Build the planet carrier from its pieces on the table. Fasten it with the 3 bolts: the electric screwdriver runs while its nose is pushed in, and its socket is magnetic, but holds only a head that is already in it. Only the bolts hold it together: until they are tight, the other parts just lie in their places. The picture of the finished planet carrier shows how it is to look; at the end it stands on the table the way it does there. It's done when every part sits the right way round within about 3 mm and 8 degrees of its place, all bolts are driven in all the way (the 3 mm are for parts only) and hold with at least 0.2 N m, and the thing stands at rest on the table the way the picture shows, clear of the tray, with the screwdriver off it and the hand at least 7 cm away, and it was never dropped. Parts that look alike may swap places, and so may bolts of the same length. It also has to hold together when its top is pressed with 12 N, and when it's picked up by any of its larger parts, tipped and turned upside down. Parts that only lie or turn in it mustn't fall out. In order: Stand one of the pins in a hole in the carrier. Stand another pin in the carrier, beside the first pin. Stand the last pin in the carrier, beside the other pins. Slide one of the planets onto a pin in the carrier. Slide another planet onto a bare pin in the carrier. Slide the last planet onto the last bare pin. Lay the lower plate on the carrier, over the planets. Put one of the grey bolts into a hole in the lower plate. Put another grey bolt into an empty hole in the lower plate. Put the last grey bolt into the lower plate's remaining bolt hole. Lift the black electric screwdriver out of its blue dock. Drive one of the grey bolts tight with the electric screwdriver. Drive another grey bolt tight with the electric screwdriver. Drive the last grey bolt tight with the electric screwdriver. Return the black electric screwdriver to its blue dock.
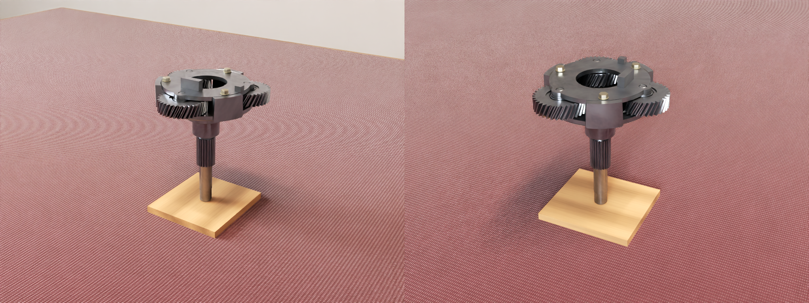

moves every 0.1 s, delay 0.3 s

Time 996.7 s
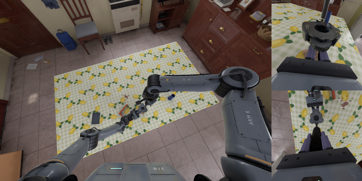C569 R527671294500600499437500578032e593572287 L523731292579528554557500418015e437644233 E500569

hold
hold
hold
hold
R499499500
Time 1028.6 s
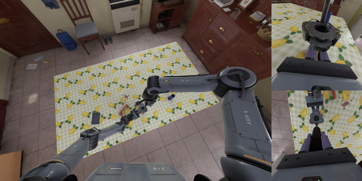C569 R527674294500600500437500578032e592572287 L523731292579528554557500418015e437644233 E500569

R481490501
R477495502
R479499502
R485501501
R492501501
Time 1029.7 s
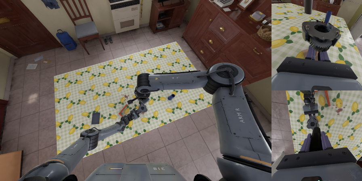C569 R515668295500600500437500578032e581571290 L523731292579528554557500418015e437644233 E500569

hold
hold
hold
hold
hold
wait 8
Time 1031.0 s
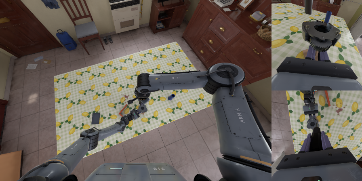C569 R515668295500600500437500578032e581571290 L523731292579528554557500418015e437644233 E500569

hold
hold
hold
hold
hold
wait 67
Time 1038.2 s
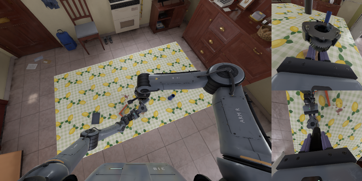C569 R515668295500600500437500578032e581571290 L523731292579528555557500418015e437644233 E500569

hold
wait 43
R500500500
R499502499
R497504497
R496505496
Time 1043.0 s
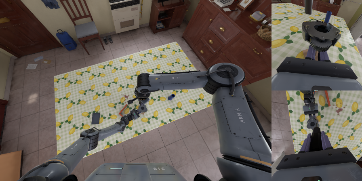C569 R515668295500600500437500578032e581571290 L523731292579528555557500418015e437644233 E500569

R496505497
hold
hold
R500499500
hold
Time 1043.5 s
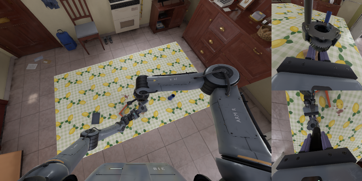C569 R513671294500600500437500578032e580573290 L523731292579528555557500418015e437644233 E500569

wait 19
R500500500
R500501500
R500501500
R500501500
R500502500
R500502500
R500503500
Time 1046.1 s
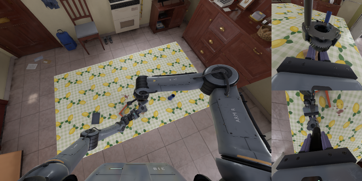C569 R513672294500600500437500578032e580573290 L523731292579528555557500418015e437644233 E500569

R500504500
R500505500
hold
R500504499
hold
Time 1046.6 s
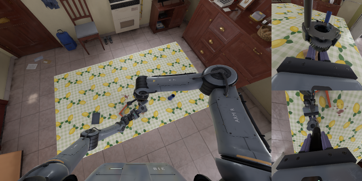C569 R513673294500600499437501578032e579574290 L523731292579528555557500418015e437644233 E500569

hold
R501503500
hold
R501503499
R500503499
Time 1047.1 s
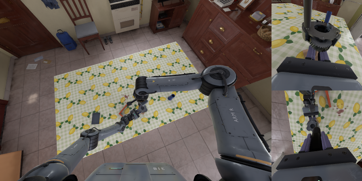C569 R513674294500600500437500578032e579574290 L523731292579528555557500418015e437644233 E500569

hold
hold
hold
R501503499
hold
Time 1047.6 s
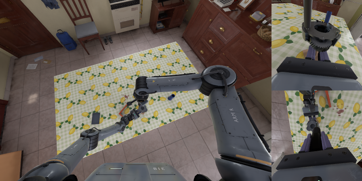C569 R513674294500600500437500578032e579574290 L523731292579528555557500418015e437644233 E500569

R500504499
hold
hold
R501503500
hold
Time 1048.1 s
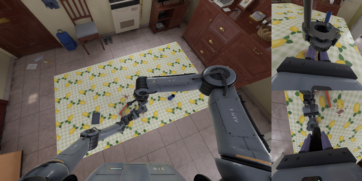C569 R513674294500600500437500578032e579574290 L523731292579528555557500418015e437644233 E500569

hold
hold
hold
R501504499
hold
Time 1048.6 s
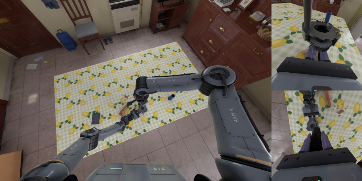C569 R513674294500600500437500578032e579574290 L523731292579528555557500418015e437644233 E500569

hold
hold
hold
hold
hold
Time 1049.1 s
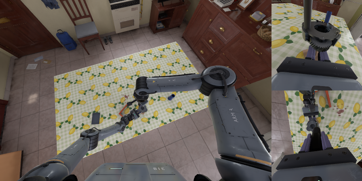C569 R513674294500600500437500578032e579575290 L523731292579528555557500418015e437644233 E500569

hold
hold
R500504499
hold
hold
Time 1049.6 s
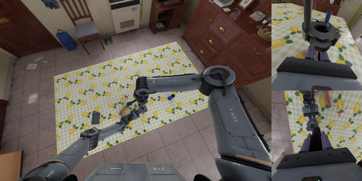C569 R513674294500600500437500578032e579575290 L523731292579528555557500418015e437644233 E500569

hold
hold
hold
hold
R501504499
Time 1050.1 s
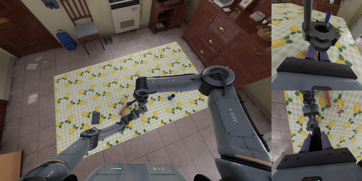C569 R513675294500600500436500577032e579575290 L523731292579528554557500418015e437644233 E500569

hold
hold
hold
hold
hold
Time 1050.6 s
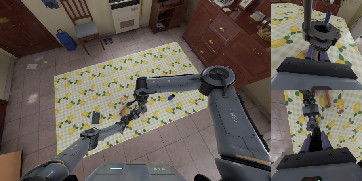C569 R513675294500600500437500578032e579575290 L523731292579528554557500418015e437644233 E500569

hold
hold
hold
hold
hold
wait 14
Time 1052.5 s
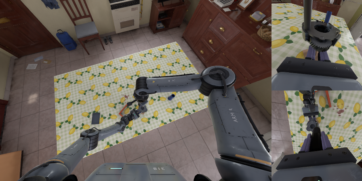C569 R513675294500600500437500578032e579575290 L523731292579528554557500418015e437644233 E500569

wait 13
R500502499
R500499499
R500495500
R501492499
R502487498
R504484495
R509487490
R514491485e513491498
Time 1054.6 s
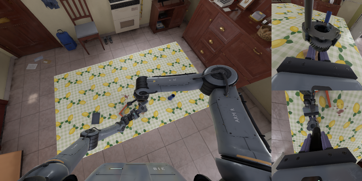C569 R513671293500600500437500578032e580573290 L523731292579528554557500418015e437644233 E500569

R516495482e513487498
R515499483e510489498 Le501501500
R511501488
R507502493
hold
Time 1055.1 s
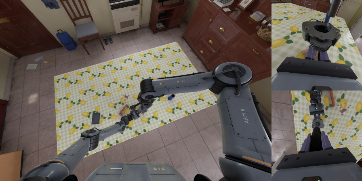C569 R512670284500600500438500578032e578570288 L515734291579528554556500417015e429646233 E500569

R500499499
hold
R500499500
hold
hold
hold
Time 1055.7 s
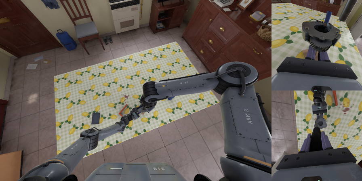C569 R522668283500600500437500578032e588568289 L523731292579528555557500418015e437644233 E500569

hold
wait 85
R500500500
R499501499
R498503499
R497505498
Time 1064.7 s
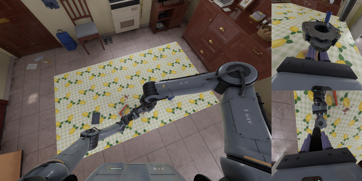C569 R522668283500600500437500578032e588568289 L523731292579528555557500418015e437644233 E500569

R497506497
R498504498
R499502500
hold
hold
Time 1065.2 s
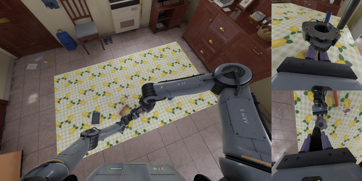C569 R521671282500600500437500578032e586570289 L523731292579528555557500418015e437644233 E500569

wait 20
R500500500
R500501500
R500501500
R500501500
R500502499
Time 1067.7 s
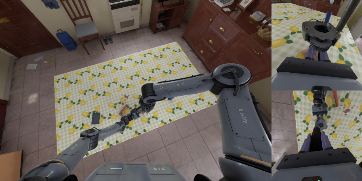C569 R521672282500600500437500578032e586570289 L523731292579528555557500418015e437644233 E500569

R500503499
R500504499
R500505499
R500505499
hold
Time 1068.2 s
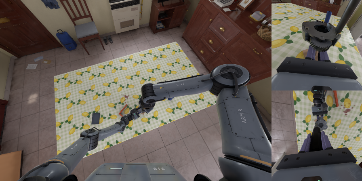C569 R520673282500600500437500578032e586571289 L523731292579528555557500418015e437644233 E500569

R500503499
hold
R500503499
hold
hold
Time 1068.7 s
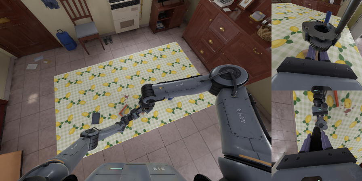C569 R520674282500600500437500578032e585572289 L523731292579528555557500418015e437644233 E500569

R500503499
hold
hold
R501503500
hold
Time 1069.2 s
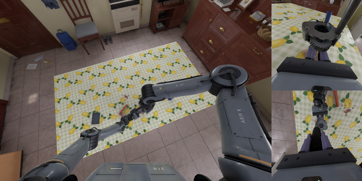C569 R520674282500600500437500578032e585572289 L523731292579528555557500418015e437644233 E500569

hold
R500503499
hold
hold
R501503500
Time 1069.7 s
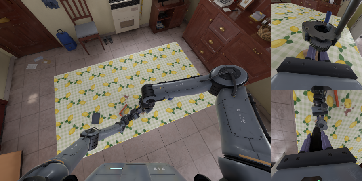C569 R520674282500600499437500578032e586572289 L523731292579528555557500418015e437644233 E500569

hold
hold
R501503499
R501504499
hold
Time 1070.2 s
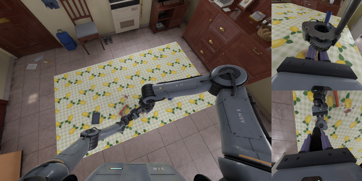C569 R520674282500600499437500578032e586572289 L523731292579528555557500418015e437644233 E500569

hold
hold
hold
hold
hold
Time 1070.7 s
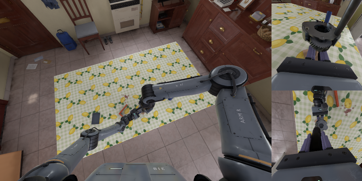C569 R520674282500600500437500578032e586572289 L523731292579528555557500418015e437644233 E500569

hold
hold
R500503499
R500504499
hold
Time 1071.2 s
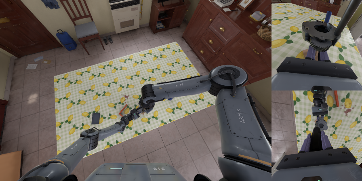C569 R520675282500600500437500578032e586572289 L523731292579528554557500418015e437644233 E500569

hold
hold
hold
hold
hold
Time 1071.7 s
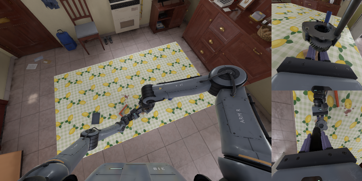C569 R520675282500600500437500578032e585572289 L523731292579528554557500418015e437644233 E500569

hold
R501504499
hold
hold
hold
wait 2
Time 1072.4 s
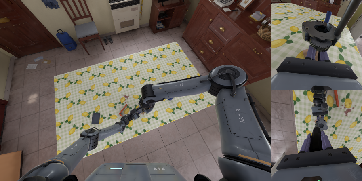C569 R520675282500600500437500578032e586573289 L523731292579528554557500418015e437644233 E500569

hold
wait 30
R500503499
R500502499
R500499500
R500496500
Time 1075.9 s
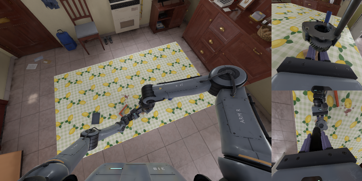C569 R520675282500600500437500578032e585573289 L523731292579528554557500418015e437644233 E500569

R501493500
R501489501
R503485506
R506486511
R510490517
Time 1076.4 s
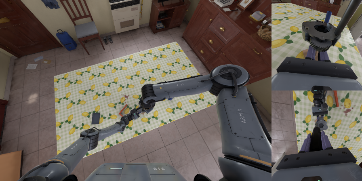C569 R521672282500600500437500578032e586571289 L523731292579528554557500418015e437644233 E500569

R512494521
R512498522
R511501519
R508502514
R505501509
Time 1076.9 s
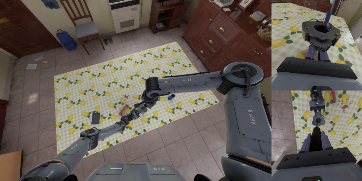C569 R526667291500600499437500578032e592566288 L523731292579529554557500418015e437644233 E500569

R502500504
hold
hold
hold
hold
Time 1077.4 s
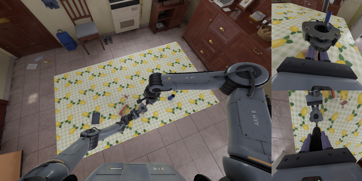C569 R528668296500600500437500578032e593566287 L523731292579528555557500418015e437644233 E500569

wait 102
R500500500
R499501499
R498504498
R497506497
R497506497
R497505498
R498503499
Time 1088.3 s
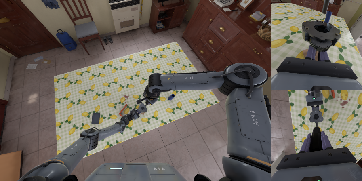C569 R528670295500600500437500578032e592568288 L523731292579528555557500418015e437644233 E500569

hold
R500499500
hold
hold
hold
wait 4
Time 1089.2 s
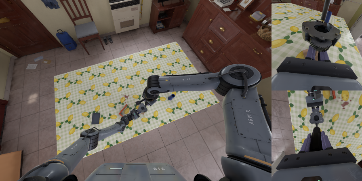C569 R527672294500600500437500578032e591569288 L523731292579528555557500418015e437644233 E500569

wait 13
R500500500
hold
R500501500
R500501500
R500502500
R500502500e498498501
R500503500 Le501500500
R500503499
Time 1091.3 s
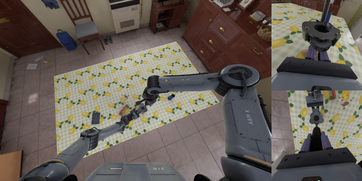C569 R527673294500600499437500578032e591570288 L523731292579528555557500418015e437644233 E500569

R501504499
hold
R501503499
R501503499
R500503499
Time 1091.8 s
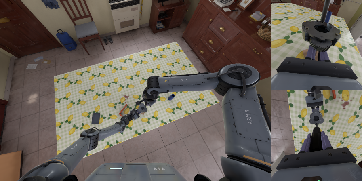C569 R527674294500600499437500578032e591569288 L523731292579528555557500418015e437644233 E500569

R500503499
R500503500
R501504500
hold
hold
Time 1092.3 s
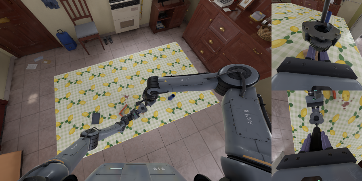C569 R527674294500600500437500577032e591569288 L523731292579528555557500418015e437644233 E500569

R500504499
hold
hold
R501504499
hold
hold
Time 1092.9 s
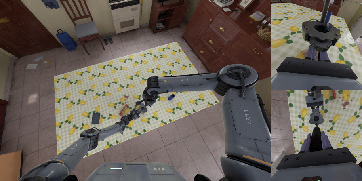C569 R527675294500600500437500578032e590570288 L523731292579528555557500418015e437644233 E500569

hold
hold
hold
hold
hold
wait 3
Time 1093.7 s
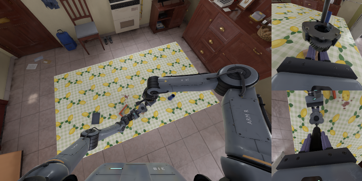C569 R527675294500600500437500578032e591570288 L523731292579528555557500418015e437644233 E500569

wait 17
R500503499
R500502499
R501499499
R501497500
R501494500
R500490500
R500488500
R500489500
R500492501
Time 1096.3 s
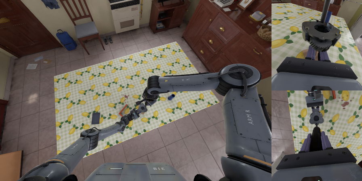C569 R527673294499600500437500578032e591569288 L523731292579528555557500418015e437644233 E500569

R499494501
hold
hold
hold
hold
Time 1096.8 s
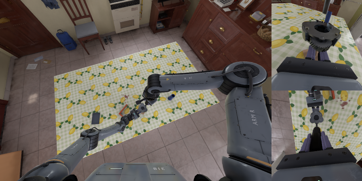C569 R527669295500600500437500578032e592566288 L523731292579529555557500418015e437644233 E500569

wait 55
L499501499
L499500498499500500525
hold
L500500498500500500500
hold
